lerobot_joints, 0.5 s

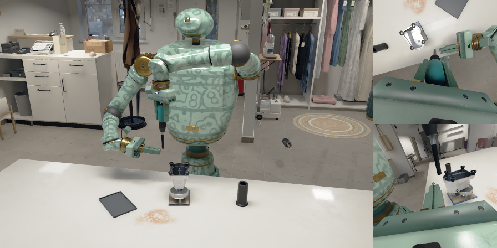R joints 8 38 -21 103 140 -78 113, 360 -115 149, 0 99 -13, 100 0 0, 2. L joints 117 -2 -100 93 138 -94 89, 378 -85 310, 0 0 -100, -50 -87 0, 34. Torso joints 342. Base. Camera 1554 244 735, -92 -18 -35, -19 98 0
{"right_j1.pos": 7.5, "right_j2.pos": 38.0, "right_j3.pos": -21.3, "right_j4.pos": 102.9, "right_j5.pos": 139.8, "right_j6.pos": -77.5, "right_j7.pos": 113.3, "right_grip.pos": 2, "left_j1.pos": 117.2, "left_j2.pos": -2.3, "left_j3.pos": -100.3, "left_j4.pos": 92.6, "left_j5.pos": 138.2, "left_j6.pos": -93.8, "left_j7.pos": 89.5, "left_grip.pos": 31, "t1.pos": 341.7, "forward.pos": 0.0, "left.pos": 0.0, "turn_left.pos": 0.0}

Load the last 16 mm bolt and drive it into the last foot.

{"right_j1.pos": 7.5, "right_j2.pos": 38.0, "right_j3.pos": -21.3, "right_j4.pos": 102.9, "right_j5.pos": 139.8, "right_j6.pos": -77.5, "right_j7.pos": 113.2, "right_grip.pos": 0, "left_j1.pos": 117.8, "left_j2.pos": -4.0, "left_j3.pos": -99.9, "left_j4.pos": 93.0, "left_j5.pos": 138.5, "left_j6.pos": -93.0, "left_j7.pos": 91.1, "left_grip.pos": 22, "t1.pos": 341.8, "forward.pos": 0.0, "left.pos": -0.2, "turn_left.pos": 0.0}
